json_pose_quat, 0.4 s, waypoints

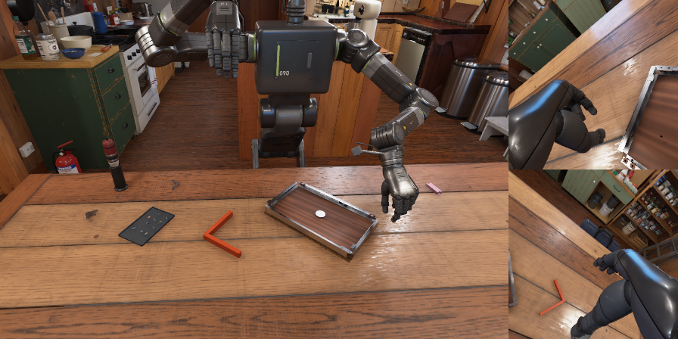R 462 -230 480, 0 0 -100, 100 0 0, 96, tips 15 -12 123, 21 106 124, 4 106 125, -13 107 122, -28 104 102. L 573 207 91, 7 1 -100, -99 -13 -7, 14, tips 15 -27 124, 15 -67 125, 7 -43 74, -10 -40 66, -22 -39 59. Base. Camera 1195 -221 658, -84 5 -54, 6 100 0
{"right": {"position": [0.462, -0.230, 0.480], "rotation": [0.000, -0.708, -0.707, 0.000], "gripper": 0.096, "thumb": [0.015, -0.012, 0.123], "index": [0.021, 0.106, 0.124], "middle": [0.004, 0.106, 0.125], "ring": [-0.013, 0.107, 0.122], "little": [-0.028, 0.104, 0.102]}, "left": {"position": [0.573, 0.207, 0.091], "rotation": [0.027, -0.752, 0.658, -0.021], "gripper": 0.014, "thumb": [0.015, -0.027, 0.124], "index": [0.015, -0.067, 0.125], "middle": [0.007, -0.043, 0.074], "ring": [-0.010, -0.040, 0.066], "little": [-0.022, -0.039, 0.059]}, "base": [0.000, 0.000, 0.000]}

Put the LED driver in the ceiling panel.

{"right": {"position": [0.462, -0.229, 0.481]}, "left": {"position": [0.528, 0.289, 0.092], "rotation": [0.014, -0.584, 0.812, -0.020], "ring": [-0.010, -0.040, 0.065]}}
